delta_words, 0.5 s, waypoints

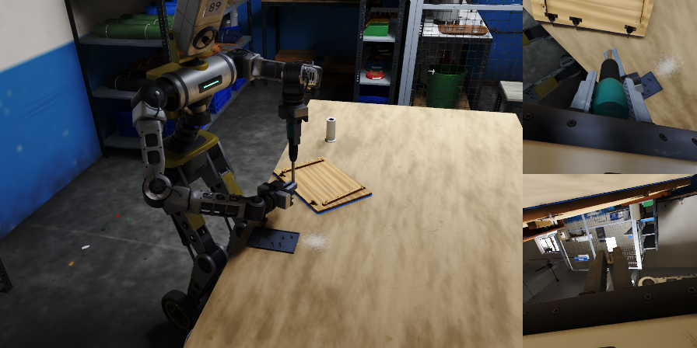R 71 810 1285, 58 13 80, -81 1 59, 10. L 78 638 1294, 0 100 0, 38 0 -93, 36. Base. Camera 888, -2 51 86, 100 4 0

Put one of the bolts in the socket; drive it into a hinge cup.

R left 2 down 2 near 7 tipaway 1 cw 1 tipleft 7 close 1 L right 8 up 16 away 24 tipaway 0 close 10 B500500500
